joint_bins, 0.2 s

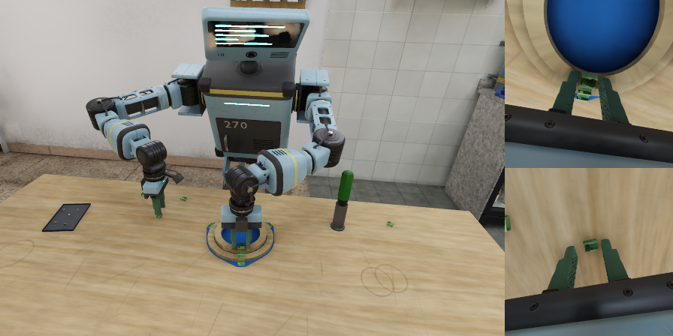R joints 109 55 -94 113 -101 81 -35, 461 -257 35, 0 1 -100, 100 9 0, 34. L joints 108 10 -87 65 79 -86 -116, 599 47 41, 1 0 -100, -17 99 0, 30. Torso joints 370. Base. Camera 1271 146 656, -88 -9 -47, -12 99 2

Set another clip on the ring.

128 128 128 128 128 128 128 78 129 128 129 129 129 126 129 70 128 128 128 128
